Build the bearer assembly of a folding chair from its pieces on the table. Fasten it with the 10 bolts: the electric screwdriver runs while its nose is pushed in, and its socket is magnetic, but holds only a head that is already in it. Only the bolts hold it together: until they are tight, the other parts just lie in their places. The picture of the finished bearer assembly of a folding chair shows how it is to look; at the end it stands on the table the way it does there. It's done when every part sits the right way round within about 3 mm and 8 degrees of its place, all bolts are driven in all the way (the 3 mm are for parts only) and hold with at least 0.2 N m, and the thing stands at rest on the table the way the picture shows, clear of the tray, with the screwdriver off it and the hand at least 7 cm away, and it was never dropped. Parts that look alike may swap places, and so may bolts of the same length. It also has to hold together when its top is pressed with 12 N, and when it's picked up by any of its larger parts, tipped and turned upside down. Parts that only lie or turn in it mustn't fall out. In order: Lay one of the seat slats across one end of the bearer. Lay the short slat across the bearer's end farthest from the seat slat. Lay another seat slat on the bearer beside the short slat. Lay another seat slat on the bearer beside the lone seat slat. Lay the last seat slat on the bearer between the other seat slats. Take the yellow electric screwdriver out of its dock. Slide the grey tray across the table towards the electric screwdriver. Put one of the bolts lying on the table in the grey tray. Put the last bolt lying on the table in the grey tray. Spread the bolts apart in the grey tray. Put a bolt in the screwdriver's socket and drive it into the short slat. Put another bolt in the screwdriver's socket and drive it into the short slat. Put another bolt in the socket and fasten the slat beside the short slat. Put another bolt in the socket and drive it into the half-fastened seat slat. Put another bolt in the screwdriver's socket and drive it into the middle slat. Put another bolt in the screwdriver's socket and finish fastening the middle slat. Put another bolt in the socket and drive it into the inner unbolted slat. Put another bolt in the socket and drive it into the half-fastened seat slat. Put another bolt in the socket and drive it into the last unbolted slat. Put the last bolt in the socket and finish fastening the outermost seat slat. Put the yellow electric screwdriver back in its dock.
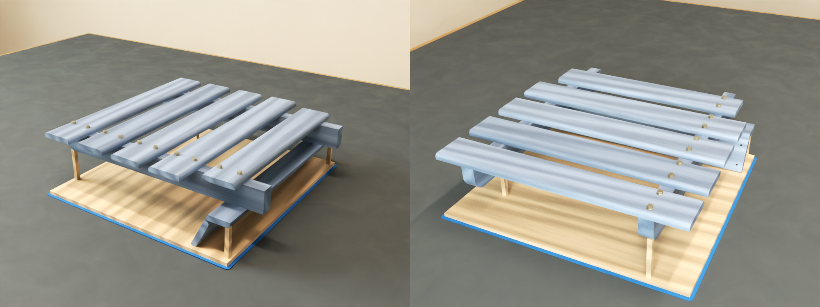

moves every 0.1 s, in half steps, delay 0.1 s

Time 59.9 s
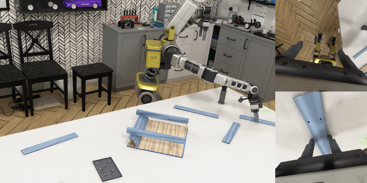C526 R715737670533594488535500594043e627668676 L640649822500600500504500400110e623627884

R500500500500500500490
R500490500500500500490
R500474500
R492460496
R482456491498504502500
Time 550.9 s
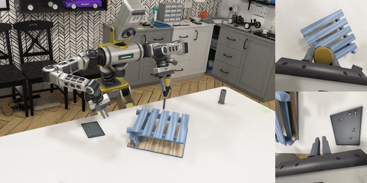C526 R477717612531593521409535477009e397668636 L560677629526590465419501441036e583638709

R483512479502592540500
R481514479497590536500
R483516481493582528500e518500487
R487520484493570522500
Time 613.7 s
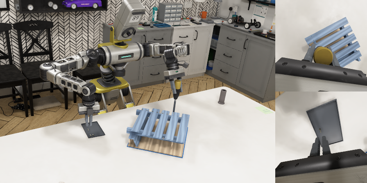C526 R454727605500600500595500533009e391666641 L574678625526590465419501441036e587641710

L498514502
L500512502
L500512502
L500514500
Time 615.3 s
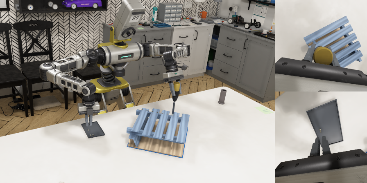C526 R454727605501600500595500533009e392666641 L573681626526590464419500441036e588643711

hold
hold
L504516500
hold
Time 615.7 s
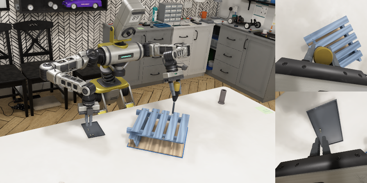C526 R454727605501600500595500533009e392666641 L573681626526590464419500441036e588643711

L504514498
hold
L506514500
hold
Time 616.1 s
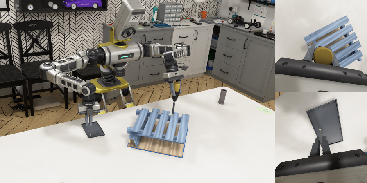C526 R454727605501600500595500533009e391666641 L573681626525590465419500441036e587643711

hold
L504514502
hold
L502514500
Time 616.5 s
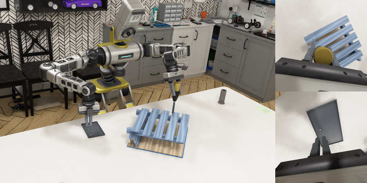C526 R454727605501600500595500533009e391666641 L573681626525590465419500441036e588643711

hold
hold
L500514498
L500514498
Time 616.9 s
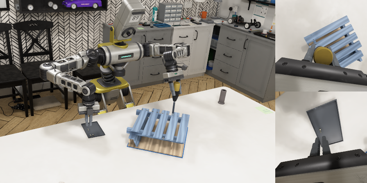C526 R454727605501600500595500533009e392666641 L573681626526590465419500441036e588643711

hold
L500506496
L500506498
L502510498
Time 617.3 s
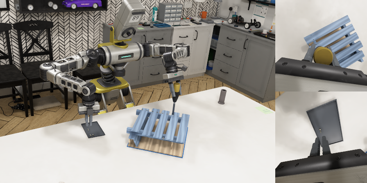C526 R454727605500600500595500533009e392666641 L573683626527590465419501441036e587643710

L502510500
hold
L500508500
hold
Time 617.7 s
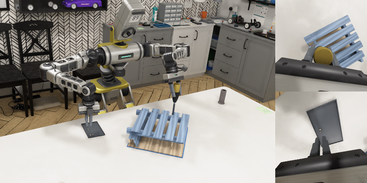C526 R454727605501600500595500533009e391666641 L573683626526590465419501441036e588643711

hold
hold
L500510500
hold
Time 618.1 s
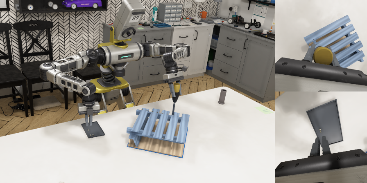C526 R454727605500600500595500533009e391666641 L573683626526590465419501441036e588643711

hold
L502510500
L502512500
hold
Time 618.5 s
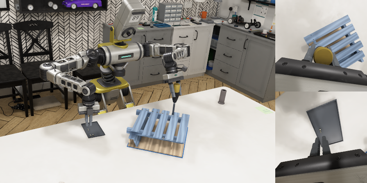C526 R454727605501600500595500533009e391666641 L573683626526590465419501441036e588644711

L500510498
hold
L500512500
hold
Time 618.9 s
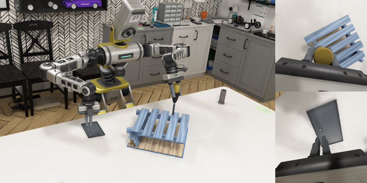C526 R454727605500600500595500533009e391666641 L573684626526590465419501441036e588644711

hold
hold
hold
L500512498
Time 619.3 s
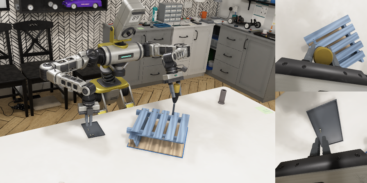C526 R454727605501600500595500533009e391666641 L573684626526590465419501441036e588644711

hold
hold
R500508502
R500522506
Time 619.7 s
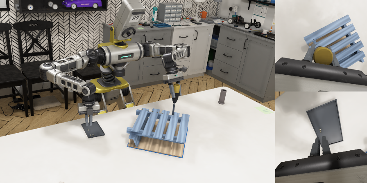C526 R454727605501600500595500533009e392666641 L573684626527590465419501441036e588644711

R498534508 L500512500
R498538510
R500534508
R500526504
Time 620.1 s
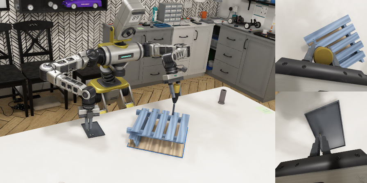C526 R454734607500600500595500533009e391666641 L573684626527590465419501441036e588644711

R500516500
R500512498 L502512498
R500510500
hold
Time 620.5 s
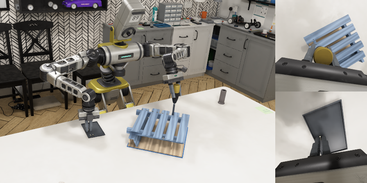C526 R454737607501600500595500533009e392667641 L574684626526590465419501441036e588644711

hold
hold
L500512500
hold
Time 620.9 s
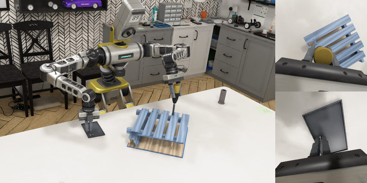C526 R454737608500600500595500533009e392667641 L574684626526590465419501441036e588644711

hold
hold
hold
hold
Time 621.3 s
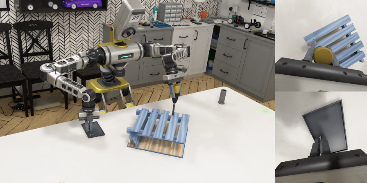C526 R454737608500600500595500533009e392667641 L573685626526590465419501441036e588644711

R502500498
R502498498
hold
hold
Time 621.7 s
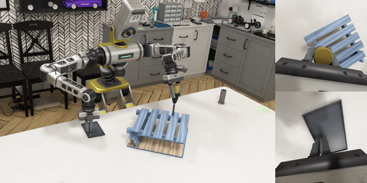C526 R454737607500600500595500533009e392667641 L573685626526590465419501441036e588644711

L500512498
R500502498
R500504498
hold
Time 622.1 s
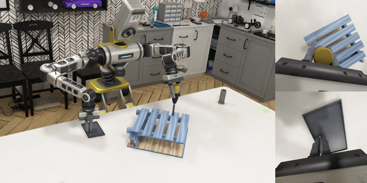C526 R454737607501600500595500533009e392667641 L573685626526590465419501441036e588644711

hold
hold
hold
hold
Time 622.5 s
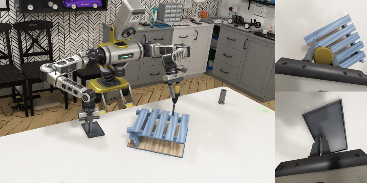C526 R454737607500600500595500533009e392667641 L573685626527590465419501441036e588644711

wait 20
R502502500500500500491 L500510500
L500506500
L500502500
L500498498
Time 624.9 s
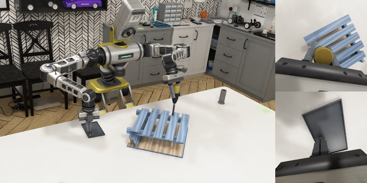C526 R454737607500600500595500533001e392668641 L573685626527590465419501441036e588644711

R500496500 L500494500
R500480500 L500490500
R504462502502506498500 L500484500
R518450511510520490500 L500474500
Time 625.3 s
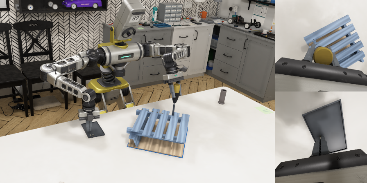C526 R454736607500600500595500533002e391667641 L574684626526590465419501441036e588644711

R533448523517536479500 L496470500
R549452536531552469500 L488468502500504500500
R562458544543564464500 L474464505500508500500
R568462545551568464500 L452464506500514500500
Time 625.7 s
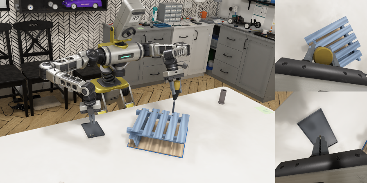C526 R459727611511599508598488514002e390665642 L573679626526590465419501441036e587641711

R568464545557566468500 L432466507500520500500
R566464546561558470500 L414470511500526500500
R566462546563548470500 L406472512500530500500
R564462546561538470500 L400472512500532500500
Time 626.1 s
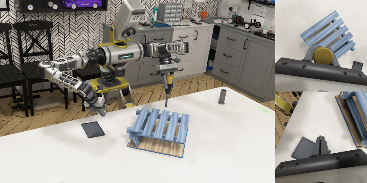C526 R475717622548582533583470453002e389664643 L559671628520590462411501454036e584637709

R564462544561530468500 L398474512500530500500
R562460544559522468500 L398476512500530500500
R560460542555514468500 L400476512500530500500
R553462538551510468500 L400476514500530500500
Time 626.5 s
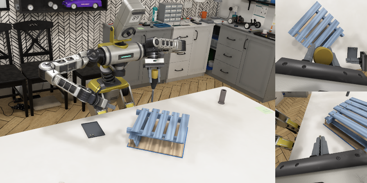C526 R489709631572549548563482424002e390666643 L538666630512590458403501475036e578634706

R545468532543508472500 L402476514500530500500
R535474525533504479500 L404476514500530500500
R525480519523502485500 L408478511500530500500
R514488511516502489500 L416486511500526502500
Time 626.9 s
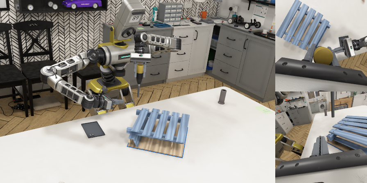C526 R499702638582517555556496417002e393672641 L517661633502590457400501497036e570631701

R510492508510500494500 L430492511500522502500
R506494504506500496500 L448500508500516500500
R504496502 L466508505500510500500
L484512503
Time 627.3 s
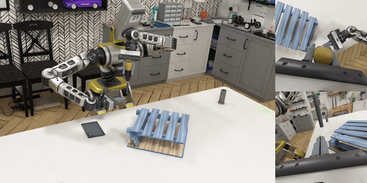C526 R501700639583508555556500417002e394674640 L502660635495590457401501514036e563630698

L496512502500502500500
L500510500
L500506500
hold
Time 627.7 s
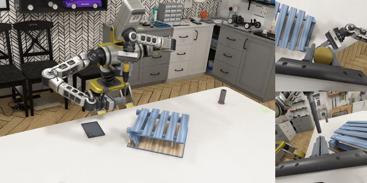C526 R501700640583507555555500417002e394674640 L500662635494590457401501516036e562631697

hold
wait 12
L498502502
L498504504
L498506504
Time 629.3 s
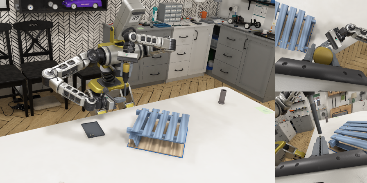C526 R501700640583508555555500417002e394674640 L500663635494590457401501516036e562631697

L500504504
L500504502
L500504500
L500504500
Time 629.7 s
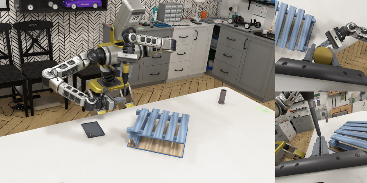C526 R501700640583508555555500417002e394674640 L500664636494590457401501516036e563632697

L500504500
L500506500
L500508500
L500510500
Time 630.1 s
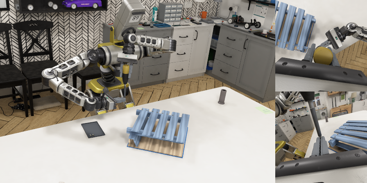C526 R501700640583508555555500417002e394674640 L500665636494590457401501516036e563632697

L500510502
L500510500
hold
hold
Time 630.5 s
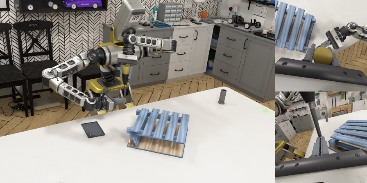C526 R501700640583508555555500417002e394674640 L500666636494590457401501516036e563633697

hold
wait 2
L500502500
L500498500
L500496500
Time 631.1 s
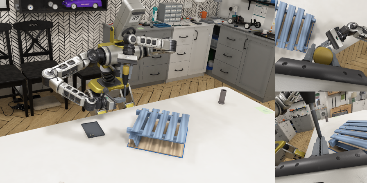C526 R501700640583508555555500417002e394674640 L500666636494590457401501516036e563633696

L498498500
L498498500
hold
hold
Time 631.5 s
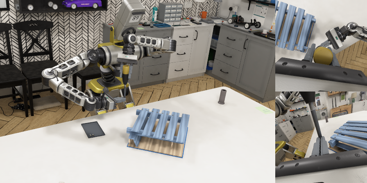C526 R501700640583508555556500417002e394674640 L500666636494590457401501516036e563632696

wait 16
R500500502500500500514
R500500502500500500510 L500498502
R500500500
hold
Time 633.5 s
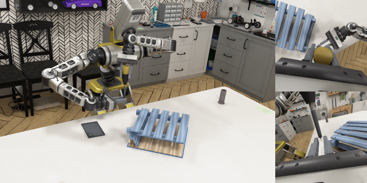C526 R501700640583507555556500417016e394674640 L499666636494590457401501516036e563632696

hold
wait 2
L500496500
R498500498 L502492500
R484500491 L504478500
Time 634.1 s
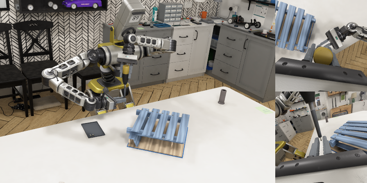C526 R501700640583508555555500417012e394674640 L500665636494590457401501516036e563632697

R469502481500500502500 L514466495500496500500
R459504472500500510500 L542474488500488500500
R455510466501502522500 L571490479498478500500
R452518460500504540500 L595504474498472500500
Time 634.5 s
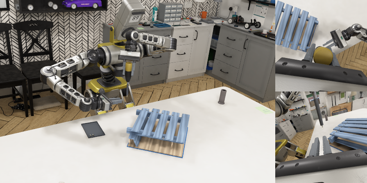C526 R494701635583512555555503417012e392672641 L505661634496590457401501510036e563630698

R452526458500506556500 L605512474500470500500
R456530456499512566500 L609516476500470500500
R460532457499518568503 L609514480500468500500
R460532457503526570500 L609512482500468500500
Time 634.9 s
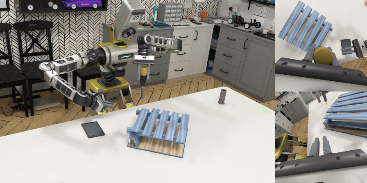C526 R485706626574545550544523413013e389666643 L528664629506590457401501488036e572632702

R458532458507534574495 L609514484500470500500
R458530456509546576500 L610516486500470500500
R458528458509556576500 L610516490500470500500
R458526458509570574500 L610514492500470500500
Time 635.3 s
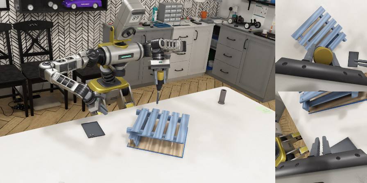C526 R476713617553577535500541409010e390665642 L551667625515590459406500466036e580635706

R458524458507580572500 L608516494500470500500
R458524458501586566500e517502483 L602518496500472498500
R461524461496588558500 L590518499500476498500
R465522465490584548500 L562522500500482500500
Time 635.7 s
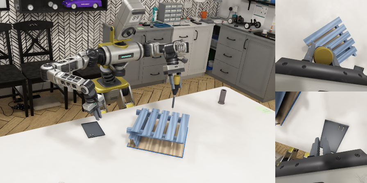C526 R467718608523596516433527431010e393666639 L574671624524590464415501447036e585638710

R469524471487572539500 L536528501500490500500
R477526477489554526500 L514524499500496500500
R483528487493534516500 L504516502
R492524494496516508500 L500510502
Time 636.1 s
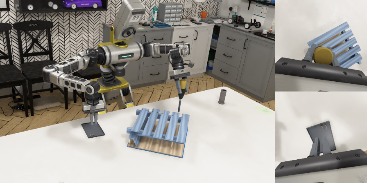C526 R462722602504600503406504466010e397668637 L581676624526590465419501441036e587641711

R498518498 L498506500
R500512500
R500508500500500500500
hold
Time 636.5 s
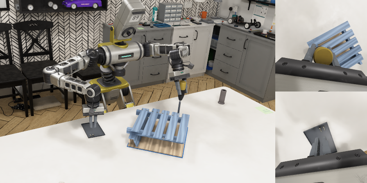C526 R460727602500600501404500473010e397669636 L581678624526590465419501441036e587642711

hold
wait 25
L500500502
L498508502
L496514502
